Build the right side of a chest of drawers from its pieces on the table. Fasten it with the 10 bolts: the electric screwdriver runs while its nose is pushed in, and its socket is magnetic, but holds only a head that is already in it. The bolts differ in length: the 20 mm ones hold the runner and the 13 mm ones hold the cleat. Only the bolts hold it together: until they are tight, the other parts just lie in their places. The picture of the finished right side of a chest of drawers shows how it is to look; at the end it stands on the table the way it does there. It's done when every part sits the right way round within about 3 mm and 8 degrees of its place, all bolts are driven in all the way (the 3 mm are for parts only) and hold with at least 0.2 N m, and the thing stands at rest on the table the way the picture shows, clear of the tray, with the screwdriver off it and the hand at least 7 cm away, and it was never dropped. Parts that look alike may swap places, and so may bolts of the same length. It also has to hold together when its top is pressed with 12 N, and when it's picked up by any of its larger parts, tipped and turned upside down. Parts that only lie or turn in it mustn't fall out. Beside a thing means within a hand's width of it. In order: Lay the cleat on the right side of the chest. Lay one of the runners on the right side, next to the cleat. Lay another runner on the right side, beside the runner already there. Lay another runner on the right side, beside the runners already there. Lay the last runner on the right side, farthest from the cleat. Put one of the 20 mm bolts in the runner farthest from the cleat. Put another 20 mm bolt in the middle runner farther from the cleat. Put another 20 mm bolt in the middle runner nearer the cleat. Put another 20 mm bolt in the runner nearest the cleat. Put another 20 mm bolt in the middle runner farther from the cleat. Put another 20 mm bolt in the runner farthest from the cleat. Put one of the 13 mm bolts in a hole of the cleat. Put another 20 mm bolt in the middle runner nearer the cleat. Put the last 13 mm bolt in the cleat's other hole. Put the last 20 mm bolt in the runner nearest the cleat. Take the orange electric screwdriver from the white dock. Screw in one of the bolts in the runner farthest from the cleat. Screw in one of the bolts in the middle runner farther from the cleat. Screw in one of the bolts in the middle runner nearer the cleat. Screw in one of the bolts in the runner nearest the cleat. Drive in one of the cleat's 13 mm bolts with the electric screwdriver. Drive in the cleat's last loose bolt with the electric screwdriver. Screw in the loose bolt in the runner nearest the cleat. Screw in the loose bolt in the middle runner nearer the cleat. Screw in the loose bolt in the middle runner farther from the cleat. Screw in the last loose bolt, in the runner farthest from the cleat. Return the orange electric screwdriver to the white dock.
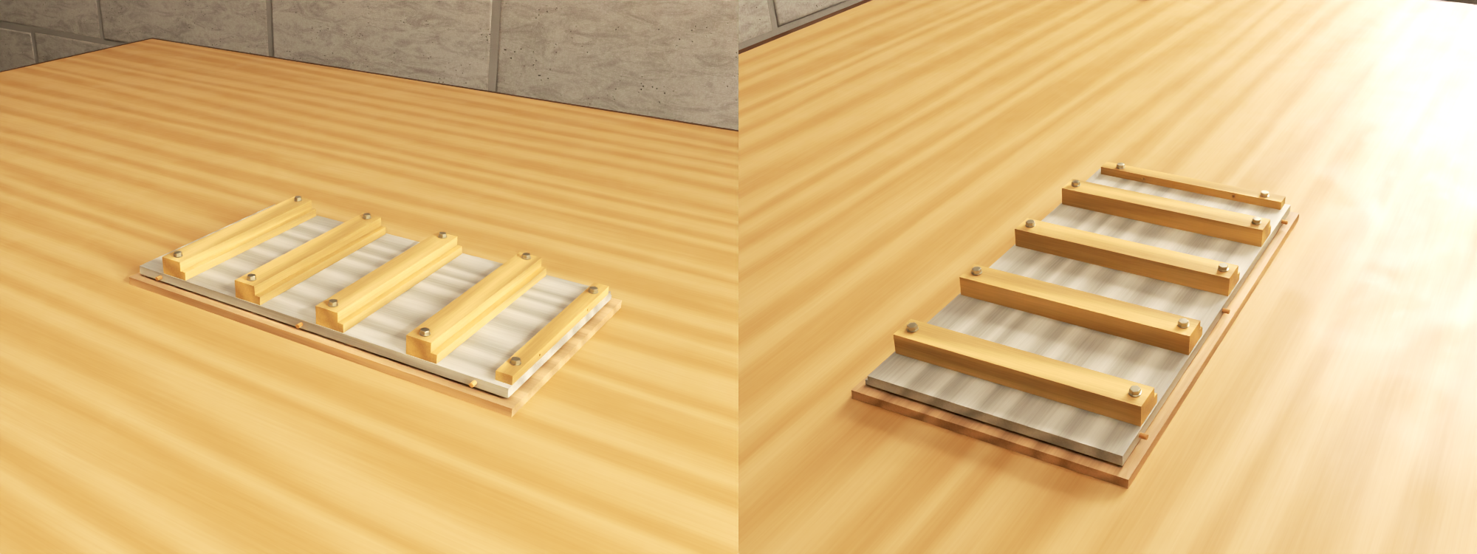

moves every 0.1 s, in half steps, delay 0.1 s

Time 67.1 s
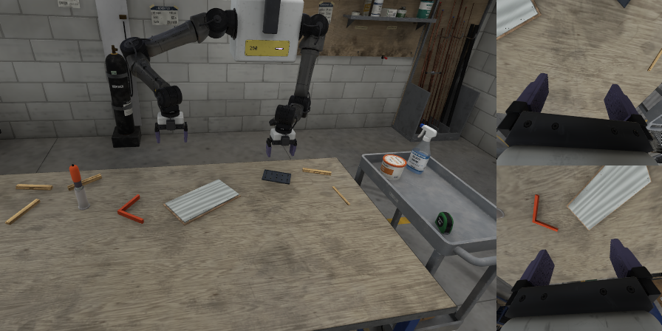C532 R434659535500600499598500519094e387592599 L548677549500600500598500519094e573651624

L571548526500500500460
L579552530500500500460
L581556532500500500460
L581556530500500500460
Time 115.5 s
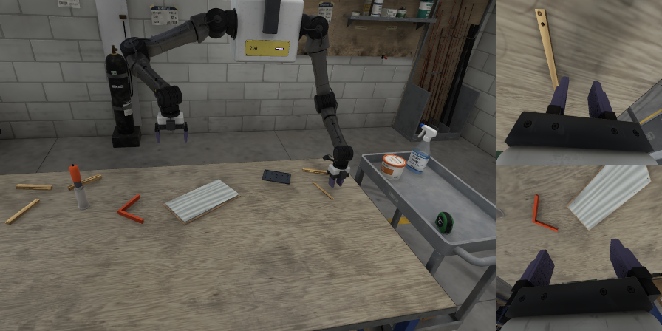C532 R434659535500600499598500519094e387592599 L625734578500600500595500532035e611653651

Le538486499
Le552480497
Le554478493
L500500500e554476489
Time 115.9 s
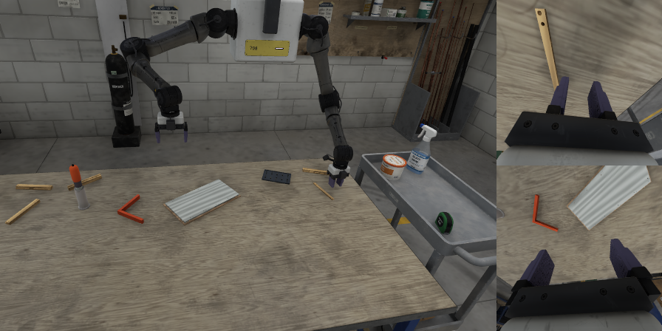C532 R434659535500600499598500519094e387592599 L625734578500600500595500531035e620650650

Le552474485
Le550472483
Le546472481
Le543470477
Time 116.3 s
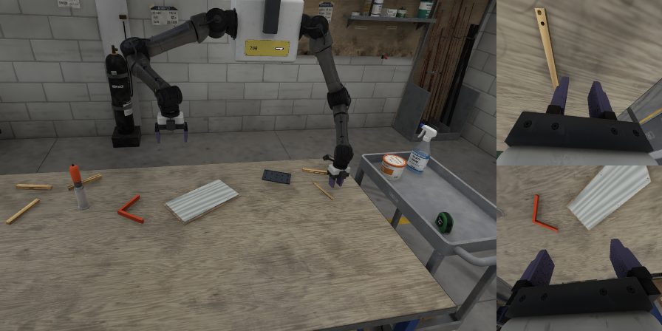C532 R434659535500600499598500519094e387592599 L625734578500600500595500532035e631644647

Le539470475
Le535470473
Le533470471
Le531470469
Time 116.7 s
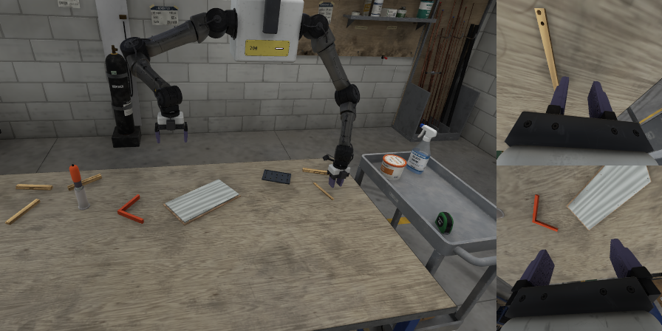C532 R434659535500600499598500519094e387592599 L625734578500600500595500532035e639638641

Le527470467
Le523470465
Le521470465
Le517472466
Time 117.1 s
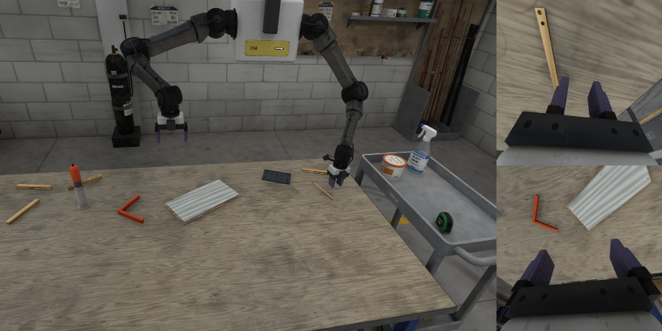C532 R434659535500600499598500519094e387592599 L625734578500600500595500532035e644631634

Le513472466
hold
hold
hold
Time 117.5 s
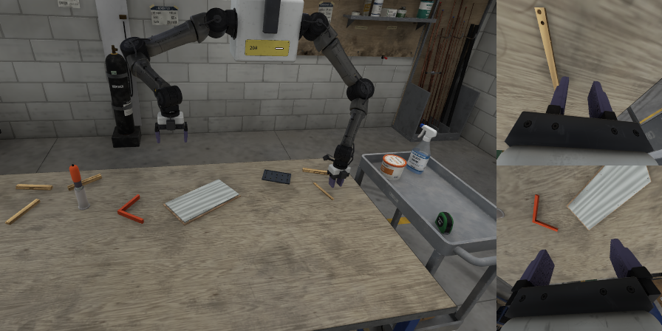C532 R434659535500600499598500519094e387592599 L625733578500600499595500532035e646628630

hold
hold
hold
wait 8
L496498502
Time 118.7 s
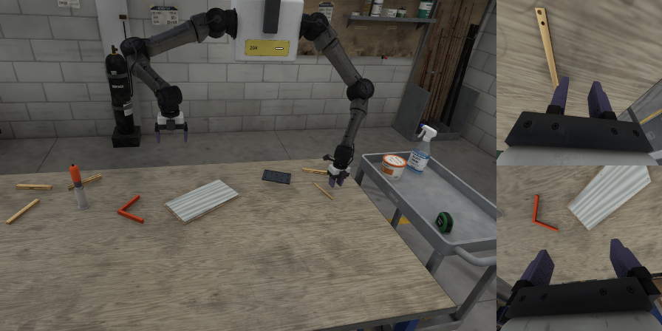C532 R434659535500600499598500519094e387592599 L625734578500600500595501531035e645628630

L488498504500498500500
L474494509500494500500
L460492511500490500500
L446488513500488500500e500504502
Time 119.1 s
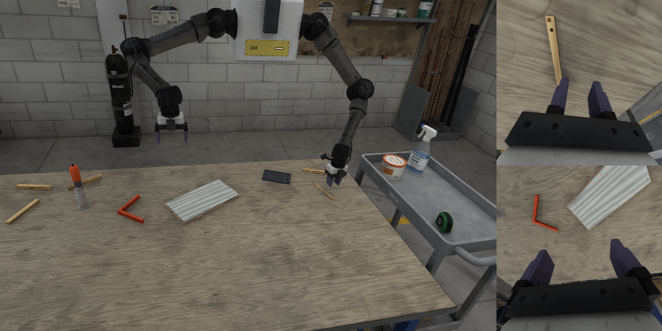C532 R434659535500600499598500519094e387592599 L620732579500600500594500535035e646628631

L434488516502486500500
L436490516500486500500
L442500515500488500500
L458508513500490500500
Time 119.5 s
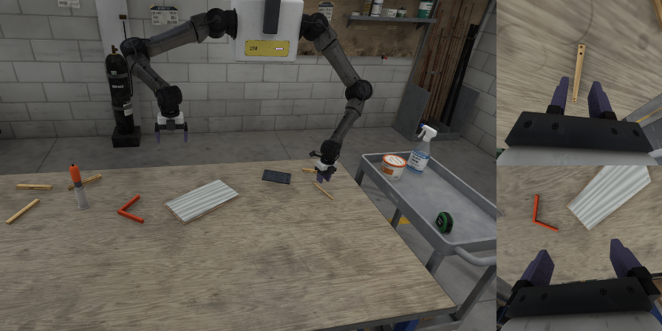C532 R434659535500600499598500519094e387592599 L607731583500600500590500544035e644631632

L470512507500494500500
L484514504
L494512502
L500508500
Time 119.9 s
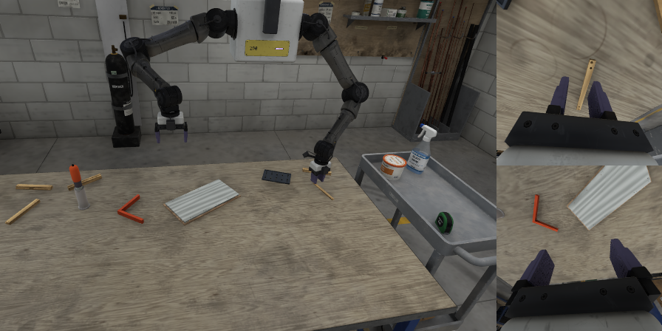C532 R434659535500600499598500519094e387592599 L603733584500600500588500547035e641633632

hold
hold
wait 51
L506504500500498500500
L512508498
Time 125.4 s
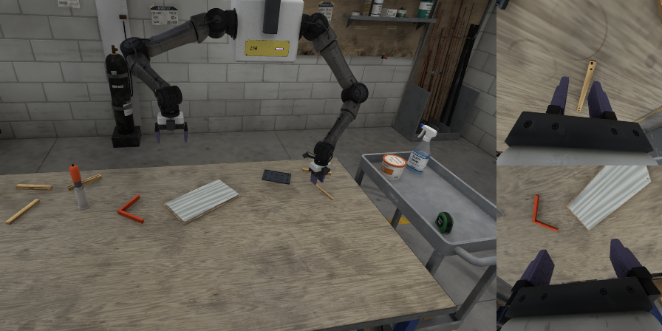C532 R434659535500600499598500519094e387592599 L603734584500600500588500547035e640633632

L518516494
L522522491
L522528491
L520530494
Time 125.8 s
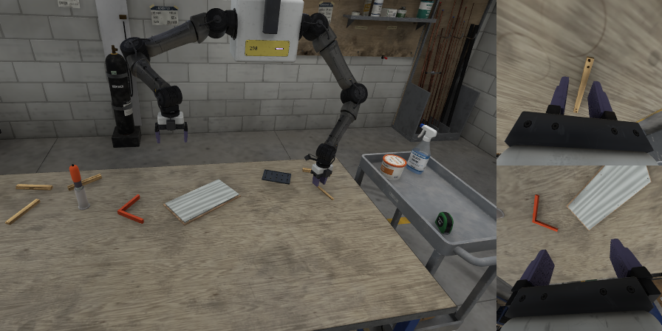C532 R434659535500600499598500519094e387592599 L607738582500600500588500547035e639634631

L512526498
L506520500
L502514500
L500510498
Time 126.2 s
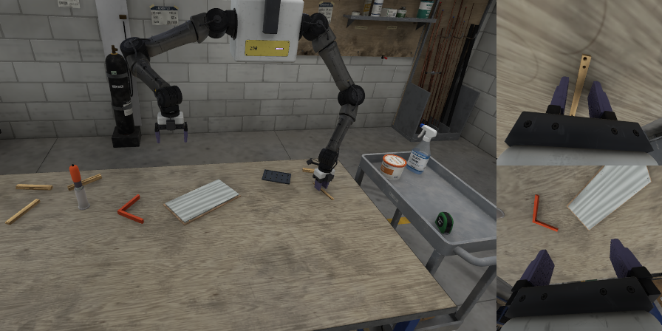C532 R434659535500600499598500519094e387592599 L609743582500600500588500547035e636636630

hold
hold
L500500502500500500465
hold
